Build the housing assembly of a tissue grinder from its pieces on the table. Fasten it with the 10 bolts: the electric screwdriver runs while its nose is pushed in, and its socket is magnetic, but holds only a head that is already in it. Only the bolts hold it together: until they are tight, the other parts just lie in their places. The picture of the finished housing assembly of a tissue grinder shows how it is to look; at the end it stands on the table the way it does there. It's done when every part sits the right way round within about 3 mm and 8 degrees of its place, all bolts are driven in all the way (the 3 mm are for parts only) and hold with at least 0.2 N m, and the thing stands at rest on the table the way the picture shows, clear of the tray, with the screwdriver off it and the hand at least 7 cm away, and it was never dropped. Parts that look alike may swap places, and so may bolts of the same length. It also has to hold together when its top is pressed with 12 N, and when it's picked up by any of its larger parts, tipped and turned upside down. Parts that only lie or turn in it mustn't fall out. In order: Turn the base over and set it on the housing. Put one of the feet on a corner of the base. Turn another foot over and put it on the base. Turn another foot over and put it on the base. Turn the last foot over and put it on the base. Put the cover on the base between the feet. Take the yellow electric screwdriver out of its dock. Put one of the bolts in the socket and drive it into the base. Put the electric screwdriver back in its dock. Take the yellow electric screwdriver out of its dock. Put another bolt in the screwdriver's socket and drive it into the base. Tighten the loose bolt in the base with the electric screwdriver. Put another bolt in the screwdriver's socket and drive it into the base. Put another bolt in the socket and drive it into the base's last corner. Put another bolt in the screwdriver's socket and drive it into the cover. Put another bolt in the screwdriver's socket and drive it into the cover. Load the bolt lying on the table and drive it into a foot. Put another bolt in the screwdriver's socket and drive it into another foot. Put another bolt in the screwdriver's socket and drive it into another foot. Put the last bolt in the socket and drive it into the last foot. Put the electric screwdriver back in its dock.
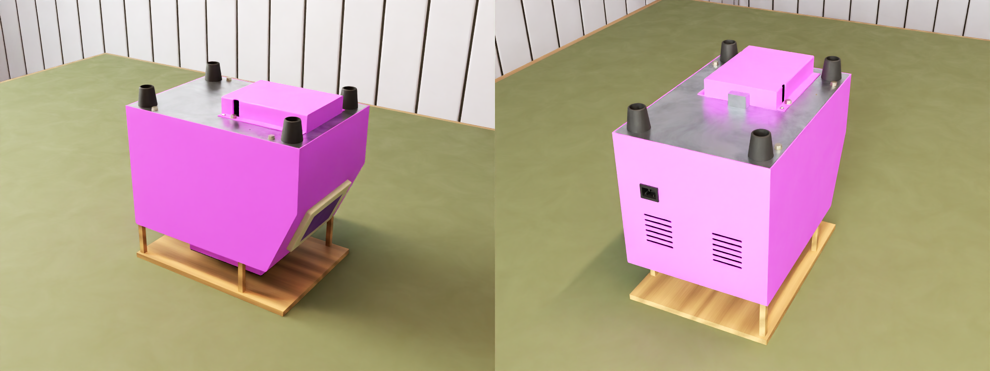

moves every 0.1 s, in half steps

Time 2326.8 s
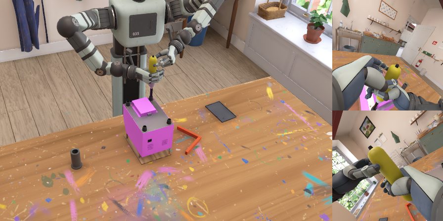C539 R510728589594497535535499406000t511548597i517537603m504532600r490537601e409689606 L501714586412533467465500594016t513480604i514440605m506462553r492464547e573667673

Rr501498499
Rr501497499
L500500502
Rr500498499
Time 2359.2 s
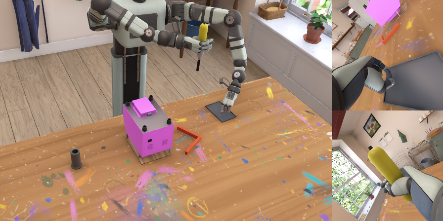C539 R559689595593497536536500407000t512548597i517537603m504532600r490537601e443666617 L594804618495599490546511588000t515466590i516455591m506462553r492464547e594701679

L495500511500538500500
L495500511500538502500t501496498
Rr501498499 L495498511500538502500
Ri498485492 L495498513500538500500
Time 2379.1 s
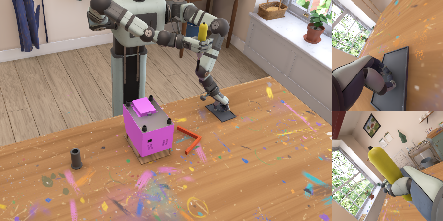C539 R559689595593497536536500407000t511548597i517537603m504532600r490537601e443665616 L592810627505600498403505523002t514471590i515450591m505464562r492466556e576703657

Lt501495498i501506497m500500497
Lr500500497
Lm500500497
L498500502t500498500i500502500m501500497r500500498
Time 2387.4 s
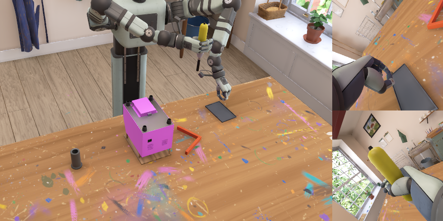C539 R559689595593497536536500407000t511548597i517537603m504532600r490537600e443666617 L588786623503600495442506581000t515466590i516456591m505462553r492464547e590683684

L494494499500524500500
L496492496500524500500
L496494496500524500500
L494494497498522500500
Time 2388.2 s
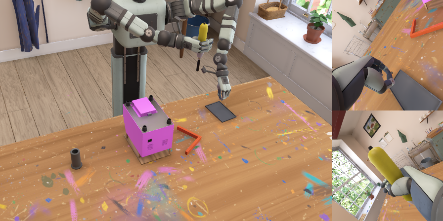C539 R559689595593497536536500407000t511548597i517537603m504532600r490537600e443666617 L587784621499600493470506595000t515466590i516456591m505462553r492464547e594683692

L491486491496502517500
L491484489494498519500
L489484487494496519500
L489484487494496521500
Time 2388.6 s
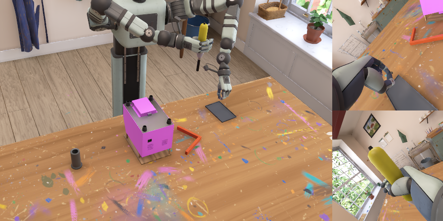C539 R559689595593497536536500407000t511548597i517537603m504532600r490537600e443666617 L585781618486598490469506595000t515466590i516456591m505462553r492464547e595684695

L491484489494496521500
L491486489494496519500e511516513
L491486489494496519500
L489486491494496519500
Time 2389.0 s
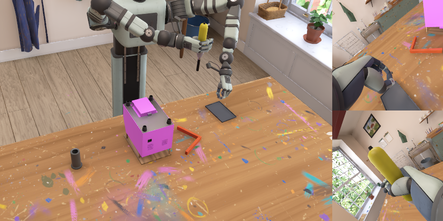C539 R559689595593497535535500406000t511548597i517537603m504532600r490537600e443665616 L583779615473595486466505594000t515466590i516456591m505462553r492464547e597687698

L489486489494496519500
L491486489492496519500
Rt504514492 L491486489492498517500
L489486491494498517500
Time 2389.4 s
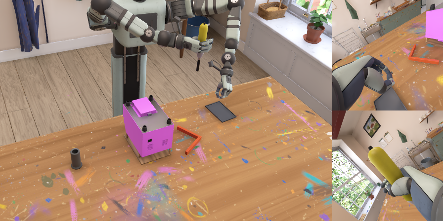C539 R559689595593497535535500407000t511548596i517537603m504532600r490537600e443665616 L581776612459589479463504593000t515466590i516456591m505462553r492464547e598690700

L489486491494496519500
L491486491494496519500
L491486491494496517500
L491488491492496517500
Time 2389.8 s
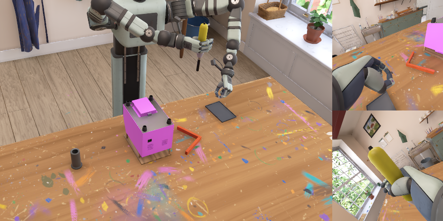C539 R559689595593497535536500407000t511548596i517537603m504532600r490537600e443665616 L579773610448582475460503591000t515466590i516456591m505462553r492464547e599692701

L489486491492496517500
Ri498484491 L489488491492496517500
L489488491492498517500
L489486491494498517500
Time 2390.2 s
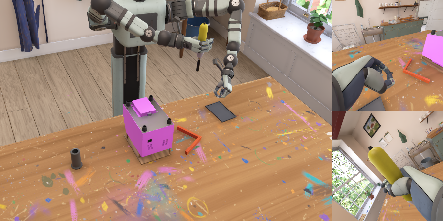C539 R559689595593497535536500407000t511548596i517537603m504532600r490537600e443665616 L577771607440574469457503590000t515466590i516456591m505462553r492464547e600695702

L489486489494496517500
L489486489492496517500
L489486491492496517500
L489488491492498517500
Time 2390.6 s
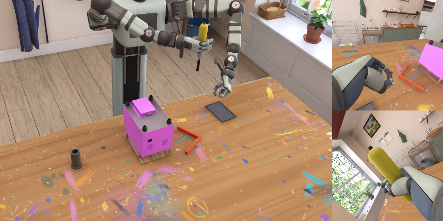C539 R559689595593497535535500407000t511548596i517537603m504532600r490537600e443665616 L575767604431562463454502589000t515466590i516456591m505462553r492464547e601698702

L489486489490498517500
L489488489490496519500
L489486489492496519500
L489488491492496517500
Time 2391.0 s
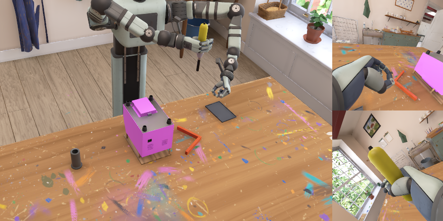C539 R559689595593497535535500407000t511548596i517537603m504532600r490537600e443665616 L573765601424550458452501588000t515466590i516456591m505462553r492464547e601702701

L489486489490496517500
L489486489490496517500
L487486489492498517500
L487488491492498517500
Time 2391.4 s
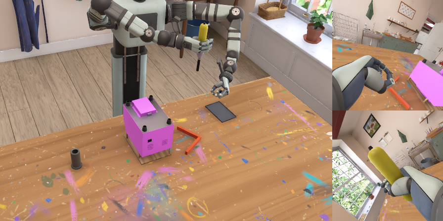C539 R559689595593497535535500407000t511548596i517537603m504532600r490537600e443665616 L570762598419536453450501587000t515466590i516456591m505462553r492464547e601705699

L489488491490496517500
L489488491490496515500
L487488489490496515500
L487488489492496515500
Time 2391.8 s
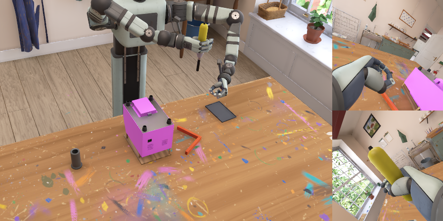C539 R559689595593497535535500407000t511548596i517537603m504532600r490537600e443665616 L568759596417523449448501585000t515466590i516456591m505462553r492464547e601709697

L489488489492496515500
L489488491490498515500
L489488491490498515500
L489490491492498515500
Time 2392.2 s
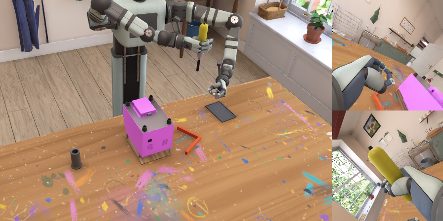C539 R559689595593497535535500407000t511548596i517537603m504532600r490537600e443665616 L566757593416509446446500584000t515466590i516456591m505462553r492464547e600713694

L489490493491496513500
L489490493491496513500
L489490493491498513500
L489490493491498513500
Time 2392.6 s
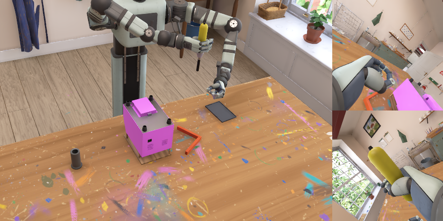C539 R559689595593497535535500407000t511548596i517537603m504532600r490537600e443665616 L565754591417498444444500583000t515466590i516456591m505462553r492464547e599717691

L489490493491498513500
L489490491491498511500
L489488491491496511500
L489490493493496511500
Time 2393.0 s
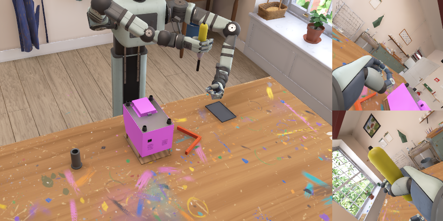C539 R559689595593497535535500407000t511548596i517537603m504532600r490537600e443665616 L563752589419486443443500582000t515466590i516456591m505462553r492464547e597721688

L489492495493498511500
L493492495495498509500
L494496497496498504500
L494496499496500502500
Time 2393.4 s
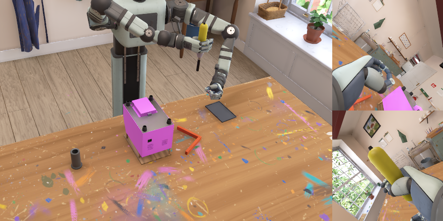C539 R559689595593497535535500407000t511548596i517537603m504532600r490537600e443665616 L562751588421479443441500581000t515466590i516456591m505462553r492464547e596724686

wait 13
Rr501498499
hold
hold
hold
Rr500499500
hold
hold
Rr501498499
Rr501497499
Rr501498499
hold
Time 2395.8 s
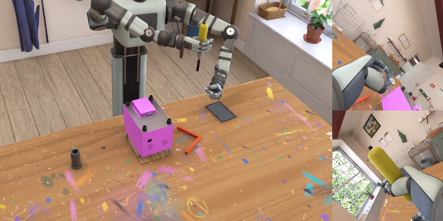C539 R559689595593497535536500407000t511548596i517537603m504532600r491537600e443665616 L562751587421478443442500581000t515466590i516456591m505462553r492464547e596724686

hold
hold
Rr500499500
hold
hold
Rr500498499
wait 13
Li501506496
hold
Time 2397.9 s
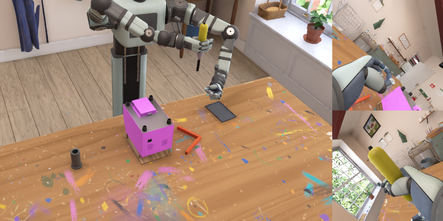C539 R559689595593497535536500407000t511548596i517537603m504532600r490537601e443665616 L562751587421478443442500581000t515466590i516456591m505462553r492464547e596724686

hold
hold
hold
Rt504515491
hold
hold
hold
hold
hold
hold
Rt504514492
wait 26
Ri498484490
hold
Ri498485491
hold
Ri498487493
hold
Ri498486492
hold
hold
R498500502t505515490
R500508502498498500500
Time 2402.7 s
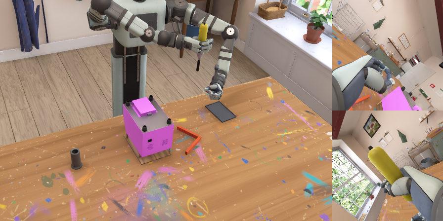C539 R559690595593497535536500407000t511548596i517537602m504532600r490537601e443665616 L562751587421478443442500581000t515466590i516456591m505462553r492464547e596724686

R506518499498494500500t505515491
R513534495500490500500 L498498502
R517546492500486500500
R521552492500484500500
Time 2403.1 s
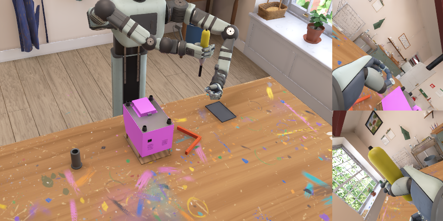C539 R562696594591497541541499409000t511548596i517537602m504532600r490537601e447672613 L562751588421478443442500581000t515466590i516456591m505462553r492464547e596724686

R521554494500484502500
R519552494500484502500
R517546494498486500500 L496496502
R512534497498490500500
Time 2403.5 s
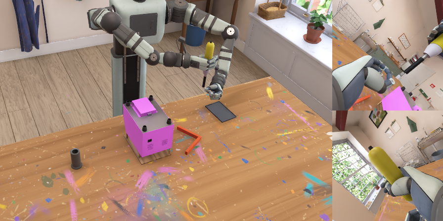C539 R567709592585497552552500415000t511548596i517537602m504532600r490537601e454684609 L562751588421478443442500581000t515466590i516456591m505462553r492464547e596724686

R506518499500494500500
R500504502
hold
R496496502
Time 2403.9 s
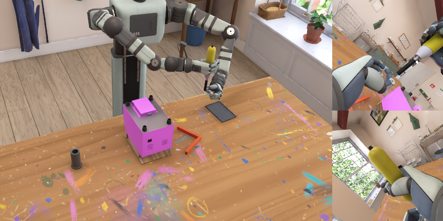C539 R569712592584497555555500416000t511548596i517537602m504532600r490537601e456687608 L562751587421478443442500581000t515466590i516456591m505462553r492464547e596724686

hold
hold
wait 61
R498498504
R503498508
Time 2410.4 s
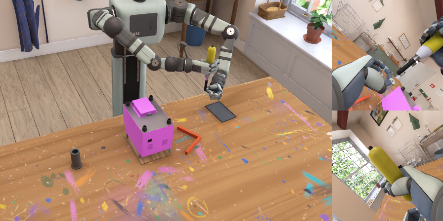C539 R569712592584497555555500416000t511548596i517537602m504532600r490537601e456687608 L562751587421478443442500581000t515466590i516456591m505462553r492464547e596724686

R509498511
R513498513
R513498511
R509500509
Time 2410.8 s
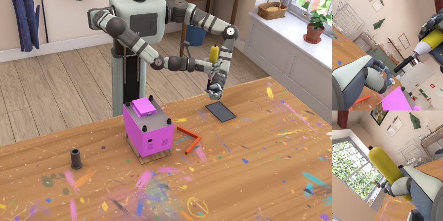C539 R572712594584497555555500416000t511548596i517537602m504532600r490537601e459688609 L562751588421478443442500581000t515466590i516456591m505462553r492464547e596724686

hold
R496500502
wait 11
R496496502
hold
hold
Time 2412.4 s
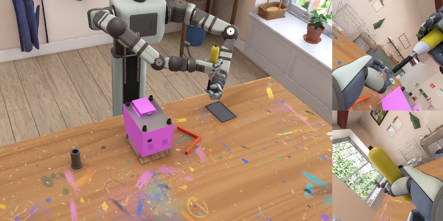C539 R573713594584497555555500416000t511548596i517537602m504532600r490537601e459688609 L562751587421478443442500581000t515466590i516456591m505462553r492464547e596724686

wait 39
R496498502
hold
R496500502
R496500502
R496500502
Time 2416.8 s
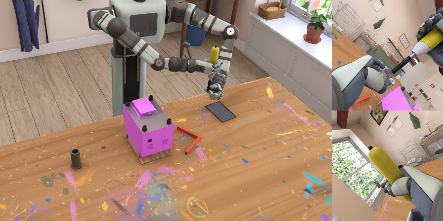C539 R573713594584497555555500416000t511548596i517537602m504532600r490537601e459689609 L562751587421478443442500581000t515466590i516456591m505462553r492464547e596724686

hold
R496498502
R496498502
hold
R496498502
hold
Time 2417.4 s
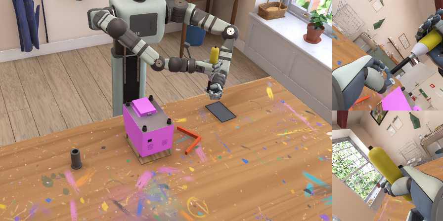C539 R573714594584497555555500416000t511548596i517537602m504532600r490537601e459689609 L562751587421478443442500581000t515466590i516456591m505462553r492464547e596724686

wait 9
R496498502
hold
hold
R496498502
hold
R496494502
R496492502
R496490502
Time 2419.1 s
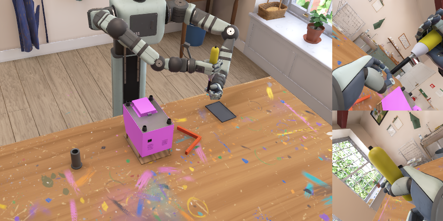C539 R573714595584497555555500416000t511548596i517537602m504532600r490537601e459689609 L562751587421478443442500581000t515466590i516456591m505462553r492464547e596724686

R496490500
R496490500
hold
hold
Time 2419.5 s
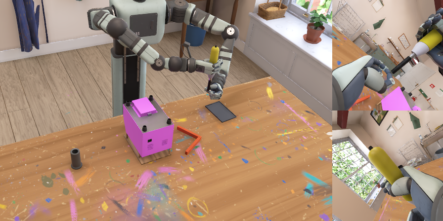C539 R573713594584496555555500416000t511548596i517537602m504532600r490537601e459689609 L562750587421478443442500581000t515466590i516456591m505462553r492464547e596724686

R496494502
hold
hold
hold
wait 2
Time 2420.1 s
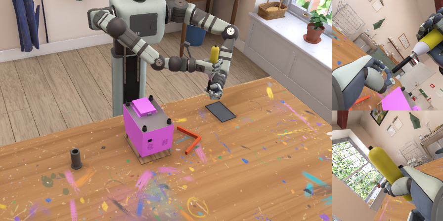C539 R573713594584496554555500416000t511548596i517537602m504532600r490537601e459688609 L562751587421478443442500581000t515466590i516456591m505462553r492464547e596724686

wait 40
Li501505497
hold
Lt499495497
hold
hold
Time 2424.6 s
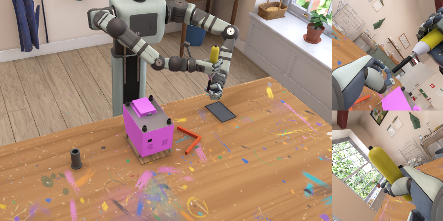C539 R573713594584496554555500416000t511548596i517537602m504532600r490537601e459688609 L562751587421478443442500581000t515466590i516456591m505462553r492464547e596724686

Lt500495497
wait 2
Lt500496498
Lt500498499i500502499
Lt500501500i500499500
hold
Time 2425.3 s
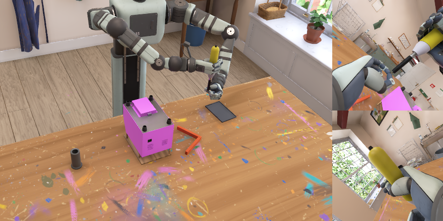C539 R573712594584496554555500416000t511548596i517537602m504532600r490537601e459688609 L562751587421478443442500581000t515467590i516455591m505462553r492464547e596724686

Lt500501500i500499500
Lt500502500i500498500
Lt500503500i500497500
Lt500506500i499493500m500501504r500501503
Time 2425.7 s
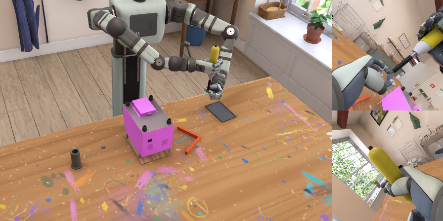C539 R573712594584497554555500416000t511548596i517537602m504532600r490537601e459688609 L562751588421478443442500581000t515469590i516452591m505462553r492464548e596724686

Lm500500505r500502505
Lm500500505r500502505
Lm500500505r500501504
Lm500501504r500500503
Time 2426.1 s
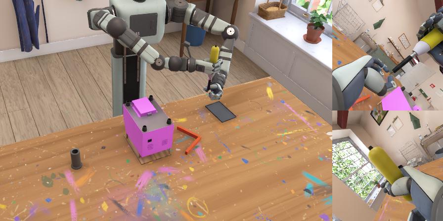C539 R573713594584497555555500416000t511548596i517537602m504532600r490537601e459688609 L562751587421478443442500581006t515473590i515447591m505463560r492466553e596724686

Lm500501503
L498498502
L500498504m500500501r500500501
L507500509
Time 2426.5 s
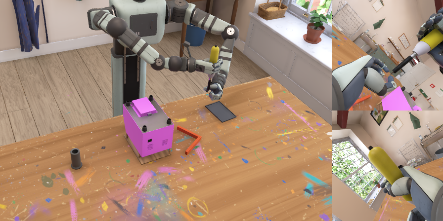C539 R573713594584497555555500416000t511548596i517537602m504532600r490537601e459688609 L563751588421478443442500581006t515474590i515447591m505463562r492466555e596724686

L514502515
L516504516
L514502515
L507500509
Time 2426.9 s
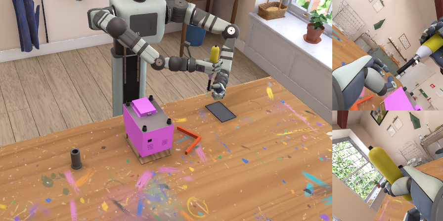C539 R573713594584497555555500416000t511548596i517537602m504532600r490537601e459688609 L566752591421478443442500581006t515474590i515447591m505463562r492466555e597724688

hold
hold
hold
hold
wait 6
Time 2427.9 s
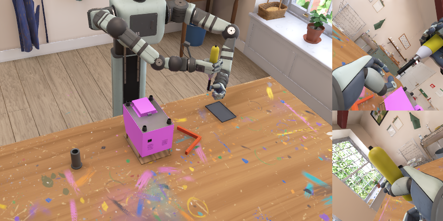C539 R573713594584497555555500416000t511548596i517537602m504532600r490537601e459688609 L566752591421478443442500581006t515474590i515447591m505463562r492466555e597724688

hold
hold
hold
hold
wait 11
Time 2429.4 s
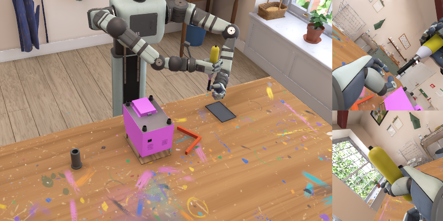C539 R573713594584497555555500416000t511548596i517537602m504532600r490537601e459688609 L566752591421478443442500581006t515474590i515447591m505463562r492466555e597724688

hold
hold
hold
hold
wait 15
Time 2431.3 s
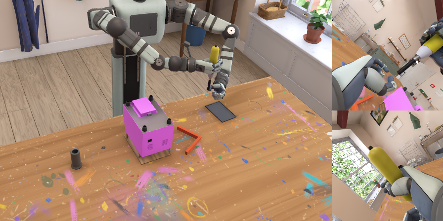C539 R573713594584497555555500416000t511548596i517537602m504532600r490537601e459688609 L566752591421478443442500581006t515474590i515447591m505463562r492466555e597724688

hold
hold
hold
hold
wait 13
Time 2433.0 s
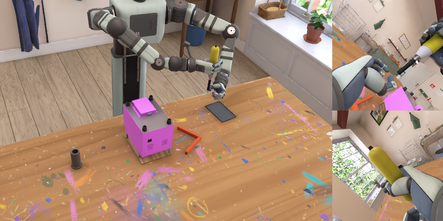C539 R573713594584497555555500416000t511548596i517537602m504532600r490537601e459688609 L566752591421478443442500581006t515474590i515447591m505463562r492466555e597724688

hold
hold
hold
hold
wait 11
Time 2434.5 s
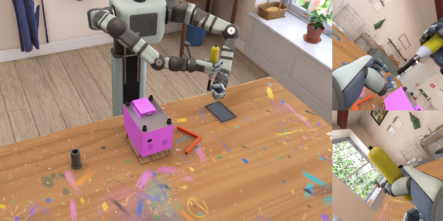C539 R573713594584497555555500416000t511548596i517537602m504532600r490537601e459688609 L566752591421478443442500581006t515474590i515447591m505463562r492466555e597724688

hold
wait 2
R492496501
R482498500
R466498498498502500500
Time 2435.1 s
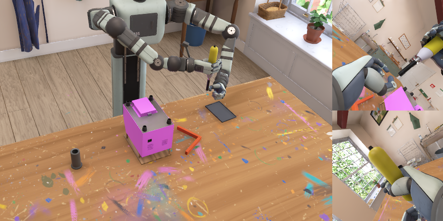C539 R571713594584497554554500416000t511548596i517537602m504532600r490537601e458688609 L566752591421478443442500581006t515474590i515447591m505463562r492466555e597724688

R447498494
R431496491498504500500 L496496500
R416498489500506500500 L494494501502500498500
R410498488500504500500 L486490500
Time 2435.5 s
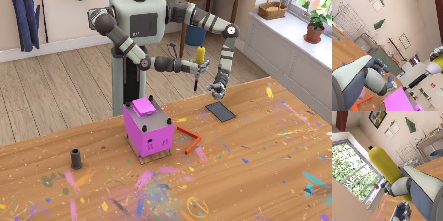C539 R558713592586497551551499414000t511548596i517537602m504532600r490537601e447684607 L566752590421479443442500581006t515474590i515447591m505463562r492466555e597724688

R408498486498504500500 L474482499504502496500
R410498486498504500500e427494494 L459470496505504491500
R408500486500506500500 L445456494507506489500
R408500488500506500500 L433446493509508487500
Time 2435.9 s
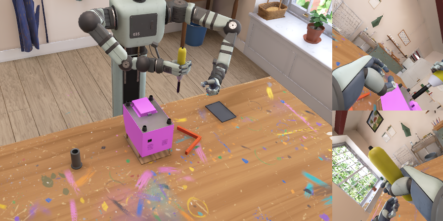C539 R536713587588496547547499412000t511548596i517537602m504532600r490537601e431681606 L556745589418486445445500583006t515474590i515447591m505463562r492466555e598718689

R408498488498504500500 L427442494508508485500
R410500486498504500500 L427442494508508483500e499452494
R410500486500504500500 L427442492508510485500
R412500485500504502500 L427444492508508485500
